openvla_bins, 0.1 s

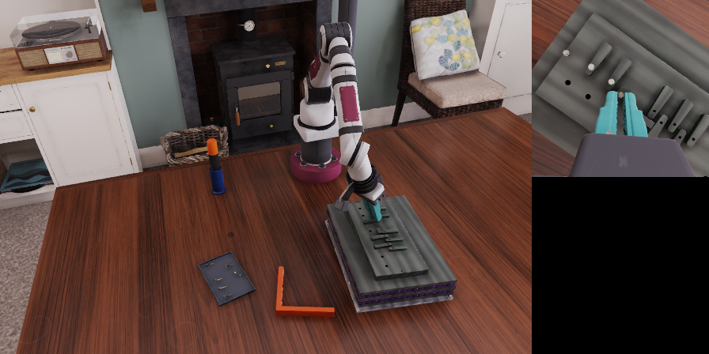R 274 95 1083, 36 59 72, 60 44 -67, 6. Camera 1604, -5 -81 -59

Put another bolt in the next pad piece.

128 129 129 128 128 128 0
